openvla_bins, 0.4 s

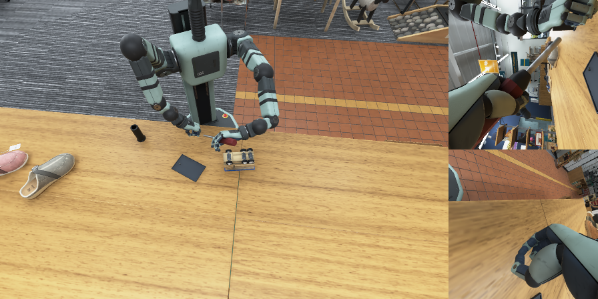R -157 -71 1108, -4 66 75, 97 -16 19, 0, tips 15 34 90, 16 44 92, 6 36 58, -9 35 51. L -27 -4 926, -54 81 23, 83 46 33, 0, tips 15 -54 98, 18 -64 105, 4 -33 102, -10 -49 102. Base. Camera 983, -1 -49 -87

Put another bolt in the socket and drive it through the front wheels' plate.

139 113 133 127 71 68 0 128 128 128 128 128 128 128 128 128 128 128 128 117 129 136 139 117 133 0 128 127 128 128 128 128 128 128 128 128 128 128 128 128 128
